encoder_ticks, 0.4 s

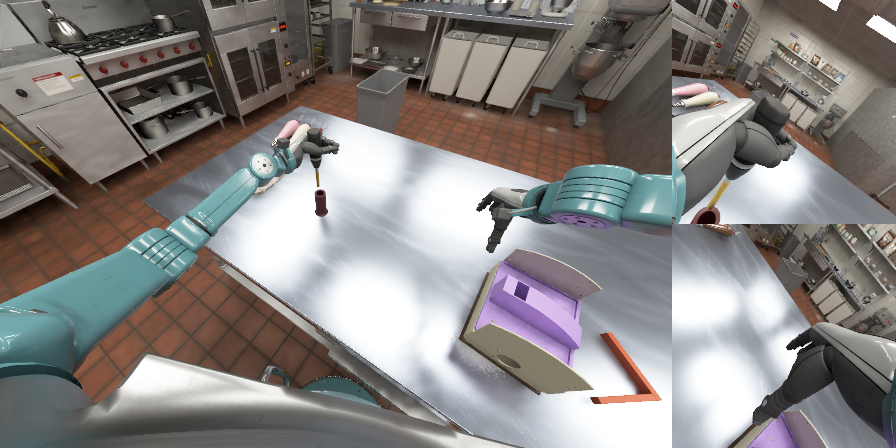R joints 115 55 -125 115 52 -52 77, 518 -259 210, 0 0 -100, 100 0 0, 71, tips 15 -12 123, 15 106 124, 7 43 74. L joints 48 26 -36 69 90 -18 31, 696 130 254, 32 -92 -20, -95 -32 -6, 0, tips 15 -44 122, 21 -47 125, 5 -39 121. Torso joints 324. Base. Head 11 51. Camera 137 15 614, 62 12 -78, 20 -98 0
3361,2676,623,3361,2643,1452,2922,71,15,-12,123,15,106,124,7,43,74,2598,2340,1641,2830,3067,1839,2399,0,15,-44,122,21,-47,125,5,-39,121,324,0,0,2048,2177,2629

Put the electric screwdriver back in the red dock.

3361,2677,623,3362,2643,1452,2922,71,15,-12,123,15,105,124,7,43,74,2591,2335,1642,2828,3068,1843,2389,0,28,-75,104,17,-14,101,5,-33,117,324,0,0,2048,2176,2629
